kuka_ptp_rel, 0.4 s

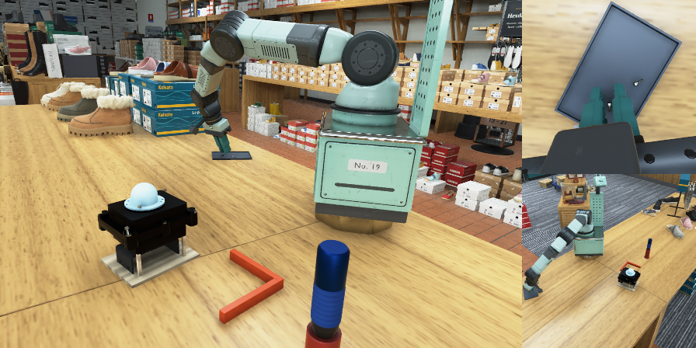R joints 12 79 -39 67 22 46 81, 457 -417 31, -24 -32 -92, -86 51 5, 13. Camera 81 870 389, 17 -93 -32, -98 -19 4

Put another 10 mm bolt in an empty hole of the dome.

PTP_REL {A1 4.12, A2 -2.13, A3 5.43, A4 -0.97, A5 -3.07, A6 1.00, A7 -15.08}
